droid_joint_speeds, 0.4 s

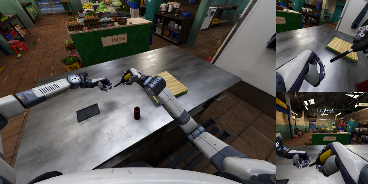R joints 35 13 -39 115 21 -59 56, 555 80 236, 23 71 -67, 91 9 41, 27, tips 15 24 124, 24 65 125, 5 66 125, -10 43 56, -22 42 51. L joints 70 59 -86 88 132 -34 -2, 585 191 124, -21 -72 -66, -96 27 1, 0, tips 18 -40 106, 19 -53 107, 7 -45 64, -10 -42 58, -22 -41 52. Torso joints 648. Base. Head 0 48. Camera 129 0 598, 67 0 -74, 0 -100 0

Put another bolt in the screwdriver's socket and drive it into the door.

[0.01, -0.01, -0.06, -0.05, -0.05, 0.05, 0.04, 0.88, 0.000, 0.000, 0.000, 0.000, 0.000, 0.000, 0.000, 0.000, 0.000, 0.000, 0.000, 0.000, 0.000, 0.000, 0.000, -0.22, -0.15, 0.25, -0.28, 0.35, -0.27, -0.39, 1.00, 0.000, 0.000, 0.000, 0.000, 0.000, 0.000, 0.000, 0.000, 0.000, 0.000, 0.000, 0.000, 0.000, 0.000, 0.000, -0.001, 0.000, 0.000, 0.000, 0.00, 0.00]
